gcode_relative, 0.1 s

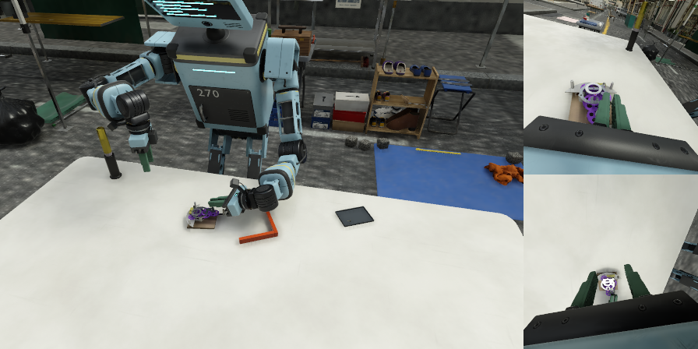R 540 -106 223, 0 0 -100, -95 -32 0, 48. L 508 91 64, -9 -94 -34, -100 9 1, 6. Base. Camera 1319 462 818, -79 -19 -59, -23 97 -1

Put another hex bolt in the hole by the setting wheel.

T2 G91 G1 X0.1 Y-0.6 Z-1.5 A0.0 B0.0 C0.0 S0.0
